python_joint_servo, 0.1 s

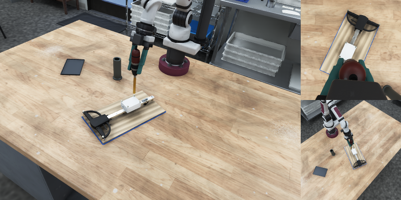R joints 1 9 120 -10 34 -7, 399 -10 960, 36 -2 -93, -4 -100 0, 32. Camera 1030 378 1448, -68 -33 -66, -50 86 8
arm.servo_j([0.021, 0.158, 2.101, -0.167, 0.600, -0.121])
arm.gripper.move(0.032)

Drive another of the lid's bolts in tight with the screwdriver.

arm.servo_j([0.018, 0.166, 2.108, -0.166, 0.583, -0.111])
arm.gripper.move(0.022)
